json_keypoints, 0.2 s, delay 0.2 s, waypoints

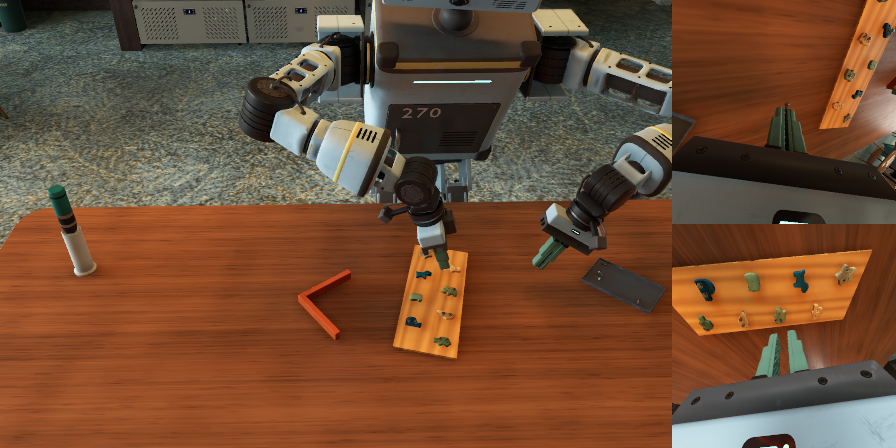R 484 -44 97, 0 34 -94, -99 10 3, 12. L 461 169 67, 1 -44 -90, -25 -87 43, 2. Base. Camera 1353 -278 893, -78 1 -63, 2 100 0
{"right": {"points": [483.7, -85.7, 209.4, 499.9, -46.0, 96.2, 467.8, -42.8, 97.3]}, "left": {"points": [460.0, 221.7, 174.6, 458.5, 159.2, 71.6, 463.9, 178.2, 62.3]}, "base": [0.0, 0.0, 0.000]}

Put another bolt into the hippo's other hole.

{"right": {"points": [481.1, -105.9, 214.2, 497.8, -53.2, 106.4, 465.6, -51.6, 107.0]}, "left": {"points": [468.9, 175.2, 176.7, 462.1, 103.4, 80.3, 477.9, 113.7, 73.6]}, "base": [0.0, 0.1, 0.000]}
